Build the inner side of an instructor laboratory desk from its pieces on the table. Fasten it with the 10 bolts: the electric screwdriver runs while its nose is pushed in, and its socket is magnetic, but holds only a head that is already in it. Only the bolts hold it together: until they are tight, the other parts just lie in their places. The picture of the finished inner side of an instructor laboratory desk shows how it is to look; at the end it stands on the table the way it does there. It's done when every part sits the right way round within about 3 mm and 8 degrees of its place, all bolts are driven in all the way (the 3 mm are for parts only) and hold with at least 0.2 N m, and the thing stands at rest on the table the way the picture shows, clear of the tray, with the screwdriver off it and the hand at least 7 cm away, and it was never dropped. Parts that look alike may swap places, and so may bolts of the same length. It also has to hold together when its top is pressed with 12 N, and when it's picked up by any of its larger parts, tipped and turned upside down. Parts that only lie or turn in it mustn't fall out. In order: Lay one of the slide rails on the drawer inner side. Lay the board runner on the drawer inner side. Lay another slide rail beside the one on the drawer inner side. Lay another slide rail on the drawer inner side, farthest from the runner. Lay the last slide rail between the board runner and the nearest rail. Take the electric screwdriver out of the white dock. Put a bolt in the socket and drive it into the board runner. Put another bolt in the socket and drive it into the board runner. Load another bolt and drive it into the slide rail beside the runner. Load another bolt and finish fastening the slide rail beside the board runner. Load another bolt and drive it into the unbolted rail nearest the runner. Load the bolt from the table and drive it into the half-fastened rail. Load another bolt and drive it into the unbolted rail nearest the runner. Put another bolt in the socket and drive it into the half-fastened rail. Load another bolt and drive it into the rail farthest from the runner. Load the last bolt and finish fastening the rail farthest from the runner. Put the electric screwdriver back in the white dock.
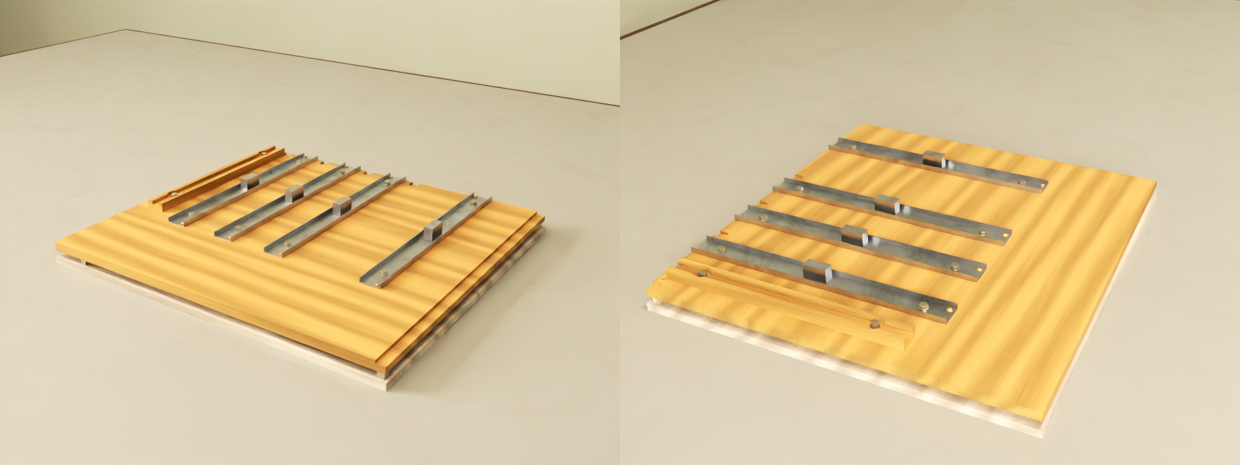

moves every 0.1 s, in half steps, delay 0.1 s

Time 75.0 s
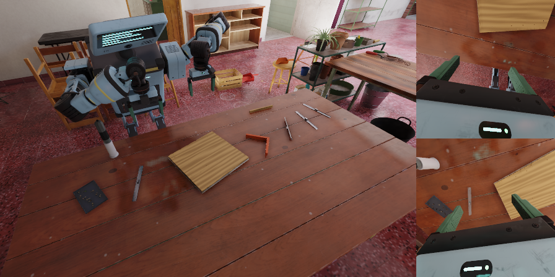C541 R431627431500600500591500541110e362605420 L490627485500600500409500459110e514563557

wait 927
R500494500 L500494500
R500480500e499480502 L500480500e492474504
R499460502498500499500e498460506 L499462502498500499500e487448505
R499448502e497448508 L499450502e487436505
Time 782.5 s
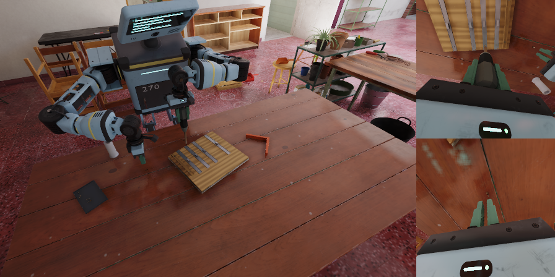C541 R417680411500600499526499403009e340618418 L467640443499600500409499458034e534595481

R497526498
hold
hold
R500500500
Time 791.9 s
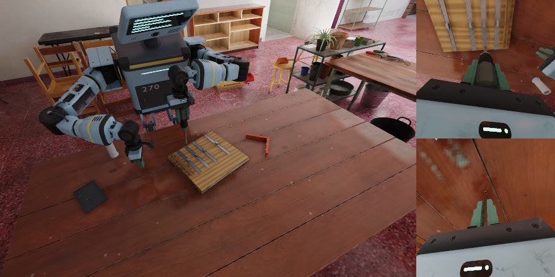C541 R415685410500600500519499402009e338620419 L467640443499600500409499458034e534596481

hold
hold
hold
hold
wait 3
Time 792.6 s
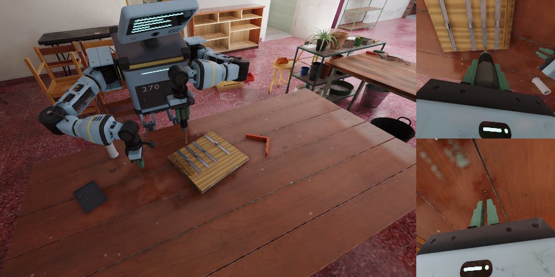C541 R415685410500600500519499402009e338620419 L467640443499600500409499458034e534596481

hold
hold
hold
hold
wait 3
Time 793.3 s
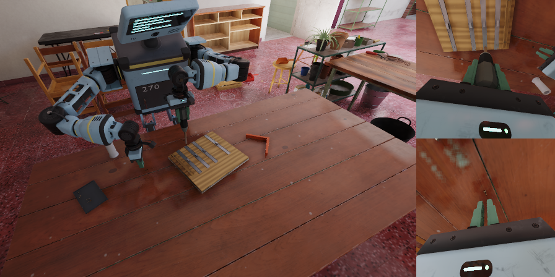C541 R415685410500600500519499402009e338620419 L467640443499600500409499458034e534596481

hold
hold
hold
hold
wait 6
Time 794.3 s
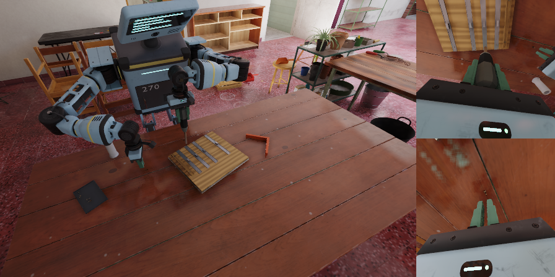C541 R415685410500600500519499402009e338620419 L467640443499600500409499458034e534596481

hold
hold
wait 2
R500502500500498500500 L500500500
R503510500500492500500 L499510502
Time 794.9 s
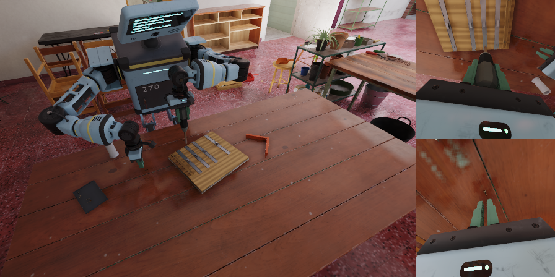C541 R415685410500600499519499402009e338620419 L467640443499600500409499458034e534596481

R506518499500484500500 L500518503
R507522497500478500500 L502518501
R508524496500478500500 L502516501
R506524499 L500512503
